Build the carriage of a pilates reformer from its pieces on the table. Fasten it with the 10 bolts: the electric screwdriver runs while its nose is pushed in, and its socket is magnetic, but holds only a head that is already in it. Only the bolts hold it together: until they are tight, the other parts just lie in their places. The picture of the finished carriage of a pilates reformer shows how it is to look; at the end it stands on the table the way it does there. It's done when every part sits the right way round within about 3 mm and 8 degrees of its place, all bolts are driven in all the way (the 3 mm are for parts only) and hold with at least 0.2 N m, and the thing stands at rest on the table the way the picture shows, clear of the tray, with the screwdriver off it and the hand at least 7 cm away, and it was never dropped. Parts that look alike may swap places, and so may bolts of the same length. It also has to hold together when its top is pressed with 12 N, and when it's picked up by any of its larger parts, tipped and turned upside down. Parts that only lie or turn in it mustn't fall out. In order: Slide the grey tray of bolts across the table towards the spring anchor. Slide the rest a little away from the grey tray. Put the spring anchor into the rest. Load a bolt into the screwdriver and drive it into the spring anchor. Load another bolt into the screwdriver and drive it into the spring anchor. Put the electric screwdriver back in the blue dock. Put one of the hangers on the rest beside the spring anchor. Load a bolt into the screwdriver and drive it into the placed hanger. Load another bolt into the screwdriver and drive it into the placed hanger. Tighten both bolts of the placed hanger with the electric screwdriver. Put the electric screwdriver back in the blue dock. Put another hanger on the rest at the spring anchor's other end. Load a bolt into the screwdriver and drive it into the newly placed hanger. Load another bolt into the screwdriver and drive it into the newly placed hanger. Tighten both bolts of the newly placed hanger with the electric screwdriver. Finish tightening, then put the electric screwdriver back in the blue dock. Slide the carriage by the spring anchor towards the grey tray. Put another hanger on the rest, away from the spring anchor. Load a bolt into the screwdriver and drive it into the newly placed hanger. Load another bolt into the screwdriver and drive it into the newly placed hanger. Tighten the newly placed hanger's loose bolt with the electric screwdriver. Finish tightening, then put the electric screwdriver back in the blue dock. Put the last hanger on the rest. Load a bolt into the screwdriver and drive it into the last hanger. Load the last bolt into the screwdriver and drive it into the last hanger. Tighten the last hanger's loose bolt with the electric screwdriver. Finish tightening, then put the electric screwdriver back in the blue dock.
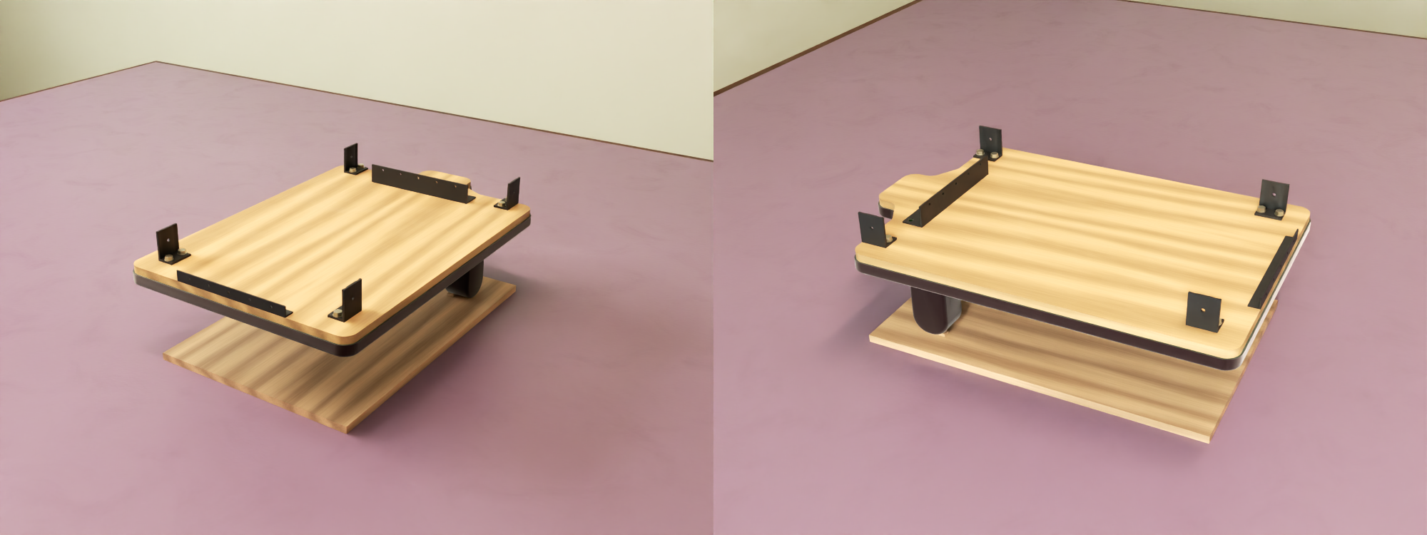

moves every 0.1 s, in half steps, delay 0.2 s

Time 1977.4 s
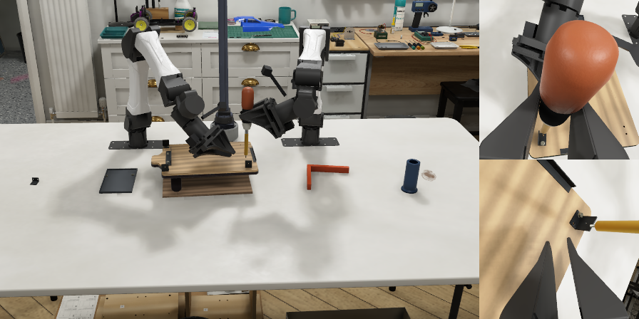C526 R492675626570568477557428460017 L498642623408540504508508599029

hold
hold
hold
hold
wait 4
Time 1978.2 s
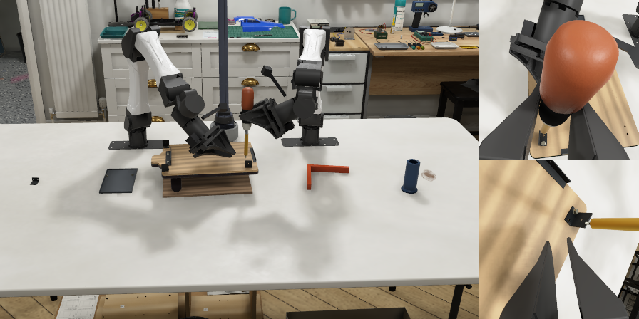C526 R492675625570567475556427461017 L498642623408540504508508599029

hold
hold
hold
hold
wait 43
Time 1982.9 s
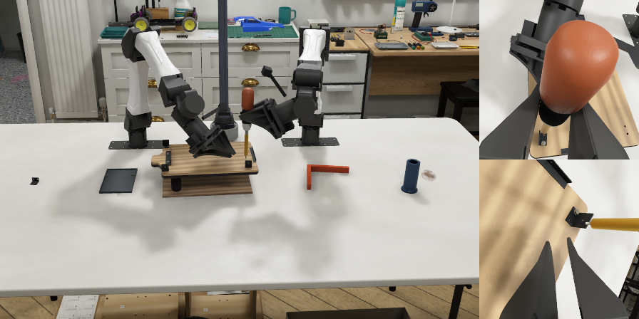C526 R492675625570567475556427461017 L498642623408540504508508599029

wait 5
R494514506505504501500 L498488497499502510500
R484492516514504496500 L497484495498502508500
R470476532525506492500 L497484495500500507500
R460466550542508489500 L497484495501500506500
R452458561562512487500 L496484493503498505500
R455456557579516484500 L498486492
R464456545590518484500 L498490489505498504500
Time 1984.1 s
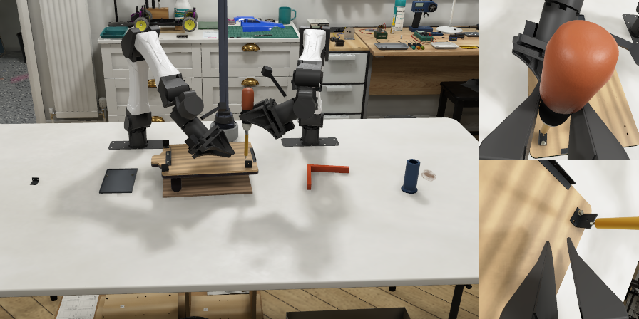C526 R489674626570568479554430453017 L498642623408540504508508599029

R475448524597520480500 L499498487507498503500
R489440490598522477500 L498506485508498505500
R504450456601524478500 L497514483509498504500
R508470435602524479500 L496516481509498504500
